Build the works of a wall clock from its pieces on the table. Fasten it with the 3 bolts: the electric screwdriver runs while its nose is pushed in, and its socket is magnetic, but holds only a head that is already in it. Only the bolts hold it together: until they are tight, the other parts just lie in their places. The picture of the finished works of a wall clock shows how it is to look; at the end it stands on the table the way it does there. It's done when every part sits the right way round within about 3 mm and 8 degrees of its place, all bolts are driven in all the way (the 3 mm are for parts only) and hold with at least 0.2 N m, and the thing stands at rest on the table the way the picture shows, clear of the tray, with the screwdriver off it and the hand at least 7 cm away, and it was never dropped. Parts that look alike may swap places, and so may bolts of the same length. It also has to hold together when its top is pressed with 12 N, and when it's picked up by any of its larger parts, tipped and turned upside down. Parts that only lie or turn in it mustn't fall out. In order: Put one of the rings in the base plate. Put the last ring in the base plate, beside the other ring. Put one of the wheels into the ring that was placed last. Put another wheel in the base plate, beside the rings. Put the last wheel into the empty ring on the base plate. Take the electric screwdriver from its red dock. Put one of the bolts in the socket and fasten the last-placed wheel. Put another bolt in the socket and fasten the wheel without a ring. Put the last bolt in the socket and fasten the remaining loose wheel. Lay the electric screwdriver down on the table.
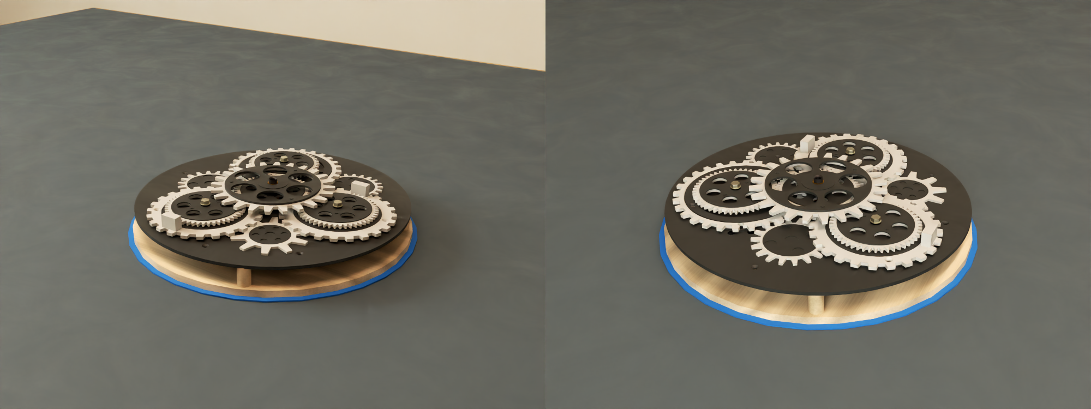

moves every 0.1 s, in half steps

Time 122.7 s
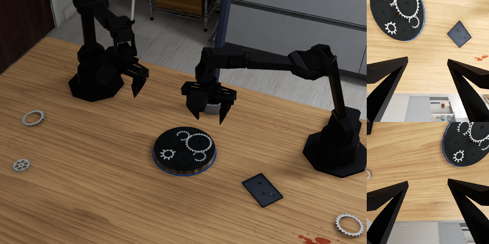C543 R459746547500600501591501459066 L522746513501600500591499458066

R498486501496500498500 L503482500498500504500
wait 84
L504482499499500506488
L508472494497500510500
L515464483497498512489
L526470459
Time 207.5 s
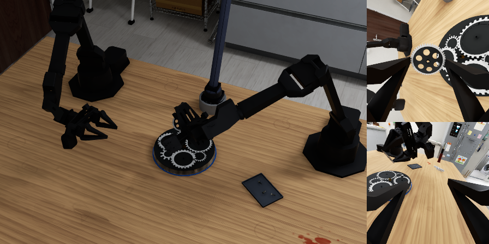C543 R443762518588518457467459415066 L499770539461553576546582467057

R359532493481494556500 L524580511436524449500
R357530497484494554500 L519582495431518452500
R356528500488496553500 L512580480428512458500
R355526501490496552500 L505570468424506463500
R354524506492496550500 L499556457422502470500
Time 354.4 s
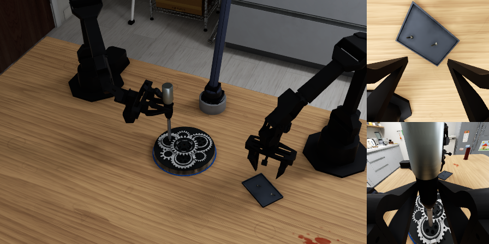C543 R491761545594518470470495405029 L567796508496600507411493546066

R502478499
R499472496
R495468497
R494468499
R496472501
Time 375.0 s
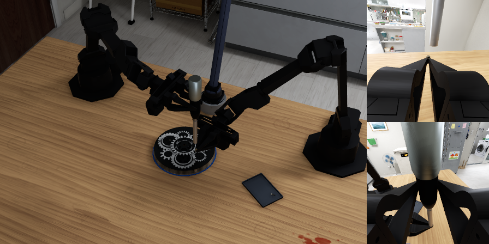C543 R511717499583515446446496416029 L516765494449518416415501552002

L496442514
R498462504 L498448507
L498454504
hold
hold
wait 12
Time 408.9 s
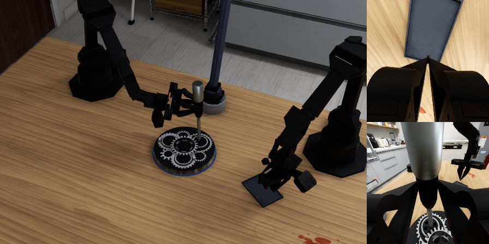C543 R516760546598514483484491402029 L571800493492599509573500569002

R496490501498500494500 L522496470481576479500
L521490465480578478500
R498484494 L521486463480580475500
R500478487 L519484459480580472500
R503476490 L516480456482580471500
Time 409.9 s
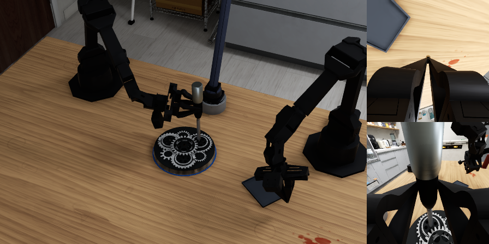C543 R515760545598514484485493401029 L580796478524594476589469468002

R499464498 L502458448486574460500
R499470498 L500454446486572457500
R500472500 L495452445485572456500
R501472502 L490454446487570454500
R502468499 L486456447485568453500
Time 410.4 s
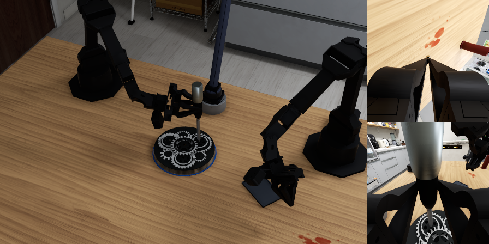C543 R515760545598513484485492402029 L581789469532583454551444435002

R502464496 L483460447486568450500
R499460496 L477464449484566448500
R496460498 L470466450485566446500
R497464500 L464464455485564446500
R500472503 L458462457484564444500
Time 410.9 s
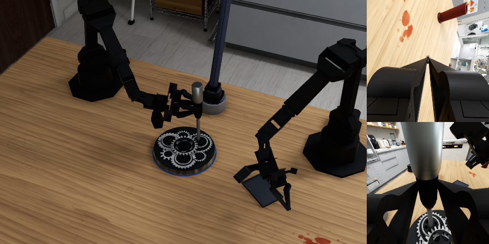C543 R515760545598514484485493401029 L578784460533566433495430429002

R498482504 L453462461484562444500
R495494504 L447462463482560443500
R495498504 L443462467481560441500
L435460470481558441500
L432458475480556439500
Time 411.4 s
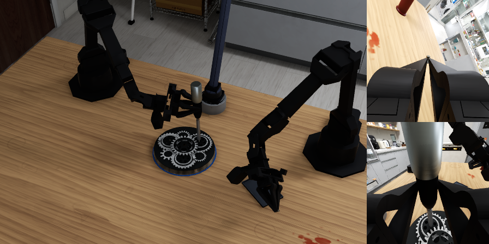C543 R515761546598512483484491402029 L569778453524547415440438449002

L428460478479556438500
L425460483476554438500
L423462487476554438500
L420464492474552439500
L419466498473550440500
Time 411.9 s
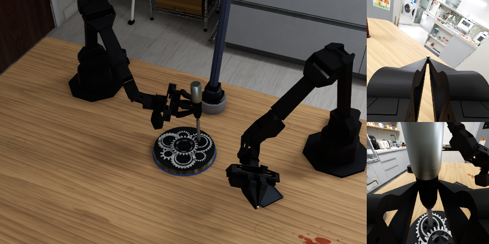C543 R515761546598511483484491402029 L556773450506527404406468485002

L423472503475546446500
L429476508477540455500
L445482508481530467500
L462486507487518480500
L478490505491510489500
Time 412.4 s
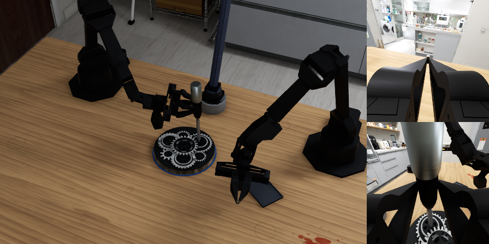C543 R515761546598511483484491402029 L545770451489515402401498511002

hold
hold
hold
hold
L496490501
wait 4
R498492501
R498470501496500498500
R496452501495500497500
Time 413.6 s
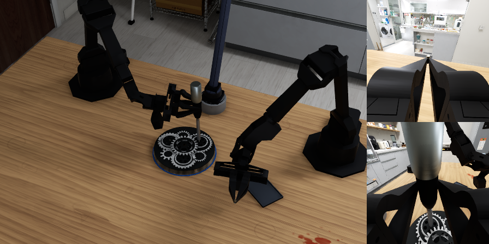C543 R514761546598511483484491402029 L544770452487514402401500513002

R496442501493500495500
R496434498
R503424495491500495500
R508420491492500496500
R513430490492502496500
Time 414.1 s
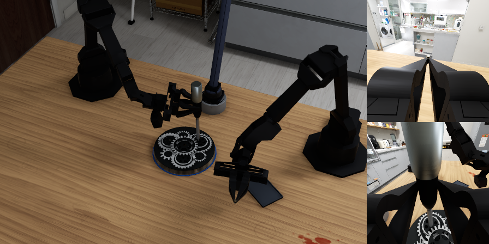C543 R515759545598514484485493401029 L544770452487514402401500513002

R512446493493502498500
R509454498
R506458501
hold
hold
R503456500492500493500
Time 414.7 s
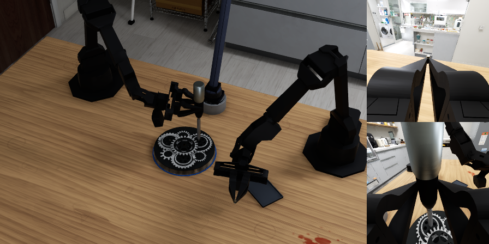C543 R516759544597516484484493401029 L544770452487514402401500513002

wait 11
R502458499
hold
hold
hold
hold
hold
hold
hold
hold
hold
R501462504
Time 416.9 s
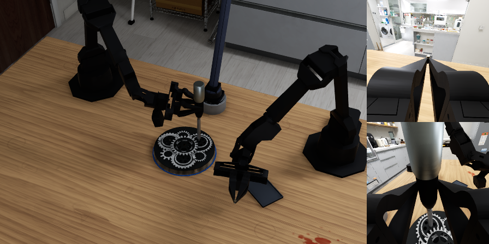C543 R516759544597516484484493401029 L544770452487514402401500513002

R502466509
R502476512
R503486513
R500490510
R498490504
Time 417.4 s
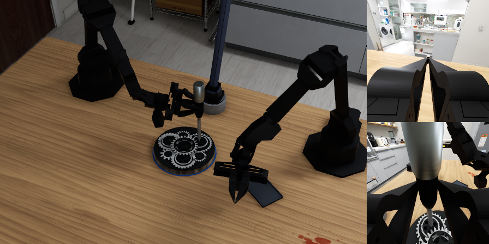C543 R516760546597515483484491402029 L544770452487514402401500513002

R498488501
hold
R501484494
R503478490
R503472495
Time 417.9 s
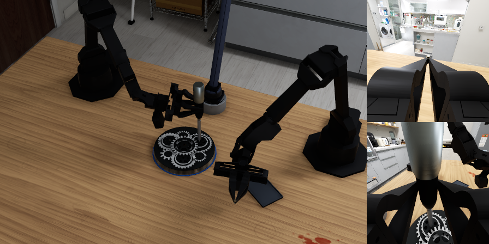C543 R516761546597515484485492402029 L544770452487514402401500513002

R506462501
R504458499
R503456495
R499454496
R496456498
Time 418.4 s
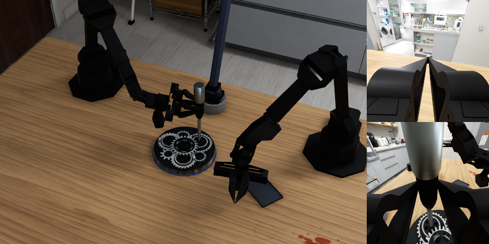C543 R516761546597516484485493401029 L544770452487514402401500513002

R496464501
R498468504
R499470506
R502470506
R502462503
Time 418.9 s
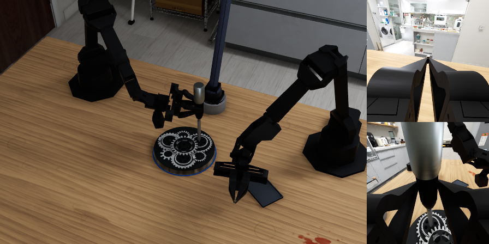C543 R516761546597515483484492402029 L544770452487514402401500513002

R502456499
R497454500
R497454502
R495460504
R497468505
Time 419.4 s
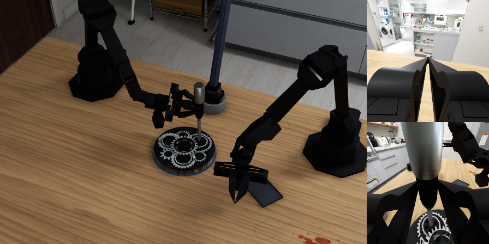C543 R516761546597516484485492401029 L544770452487514402401501513002

R495478504
R493484503
R494486502
hold
hold
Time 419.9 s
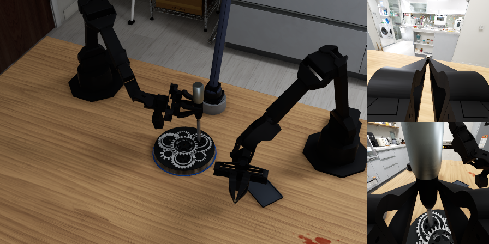C543 R516762546598514483485490402029 L544770452487514402401501513002

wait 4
R497484500
hold
R497486500
R498488497499500498500
R498492497
R498498497500500500500
R498504497
R499510498501500502500
R499516498502500503500
R499522498504500505500
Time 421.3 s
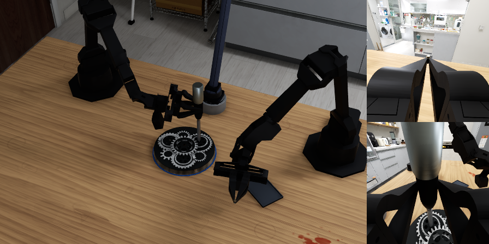C543 R516762546598514483485490402029 L544770452487514402401501513002

R500526500
R500532500505500506500
R500536500506500508500
R498538501
R498540501507500509500
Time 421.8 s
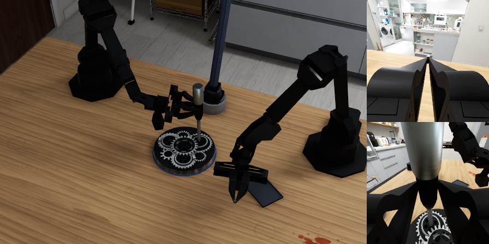C543 R516763546598514483485490402029 L544770452487514402401501513002

R498542501
hold
R498544501
hold
hold
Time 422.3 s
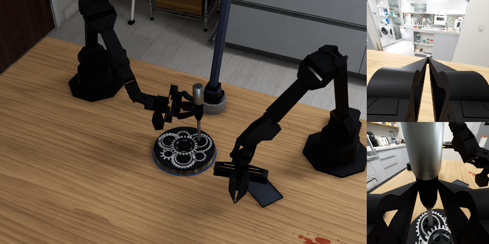C543 R516763546598514483485490402029 L544770452487514402401501513002

hold
hold
hold
hold
hold
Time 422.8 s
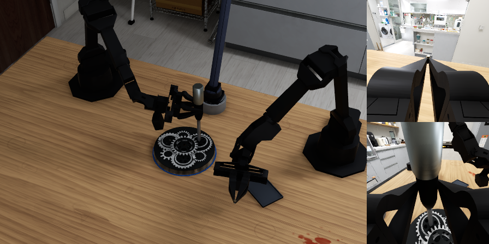C543 R516763546598514483484490402029 L544770452487514402401501513002

hold
R500544503
R500544503508500507500
hold
hold
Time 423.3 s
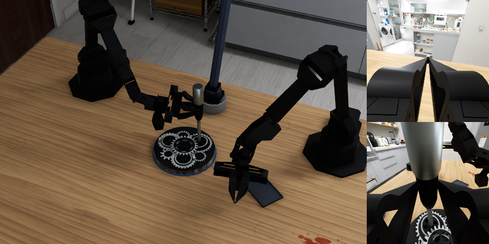C543 R516763546597514483484491402029 L544770452487514402401501513002

R499546506
hold
hold
hold
hold
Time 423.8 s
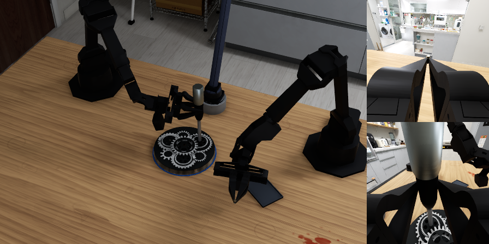C543 R516763546598514482484491402029 L544770452487514402401501513002

R499548506
hold
R498548507506498511500
R498550507
hold
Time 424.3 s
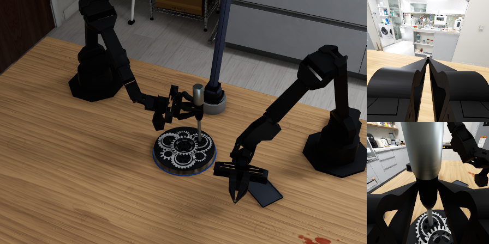C543 R516763546598513482484491402029 L544770452487514402401501513002

hold
hold
hold
hold
hold
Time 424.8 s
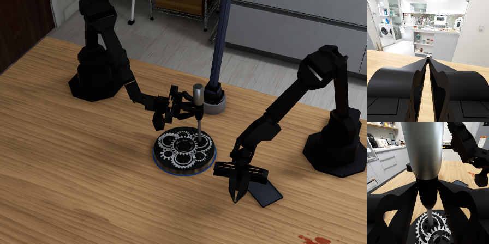C543 R516763546598513482484491402029 L544770452487514402401501513002

hold
hold
hold
hold
hold
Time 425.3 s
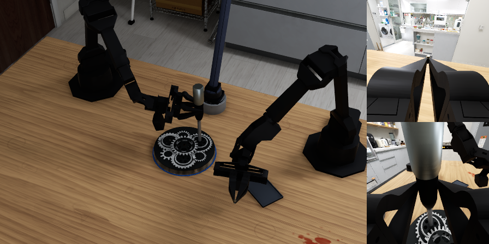C543 R516763546598513482484491402029 L544770452487514402401501513002

hold
hold
hold
hold
hold
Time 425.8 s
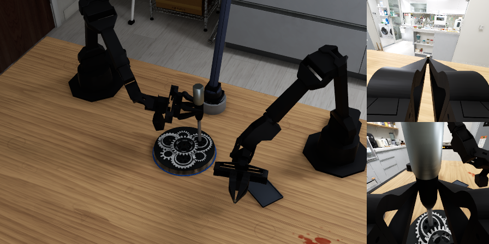C543 R516763546598513483484491402029 L544770452487514402401501513002

hold
hold
hold
hold
R498544504507498509500
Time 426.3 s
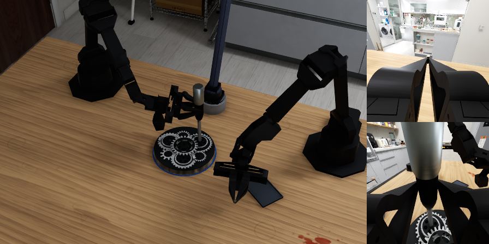C543 R516763546598513483484491402029 L544770452487514402401501513002

R502512499502500503500
R502478493498500497500
R504468492
R505464493495498497500
R505466496 L497488500
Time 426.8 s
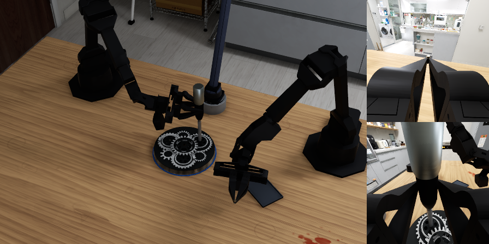C543 R516762545598513483484493402029 L544770452487514402401501513002

R504466499
R502468499
R502468499490500497500
hold
hold
hold
